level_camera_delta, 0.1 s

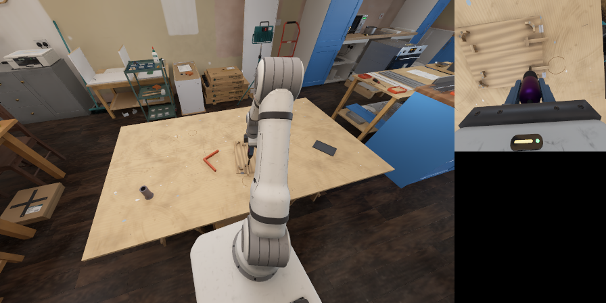R 138 655 603, 4 100 0, -1 0 -100, 35. Base. Head -19 48. Camera 824, 0 74 67, 100 0 0

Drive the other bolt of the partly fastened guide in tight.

R501504500500500500465 B500500500 E501500
